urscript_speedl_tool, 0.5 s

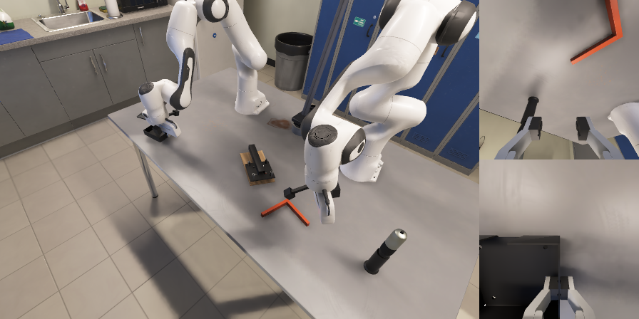R -353 797 1013, 10 98 15, 83 0 -56, 1. L 266 647 477, 22 98 0, 3 0 100, 41. Camera 841, 1 69 72, 100 -2 0

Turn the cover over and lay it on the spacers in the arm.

speedl(in_tool([0.001, 0.077, -0.086, -0.12, 0.42, 0.35]), a=5) # right
rq_move(255) # right
speedl(in_tool([0.133, 0.161, -0.065, 0.01, 0.40, 0.10]), a=5) # left
rq_move(83) # left
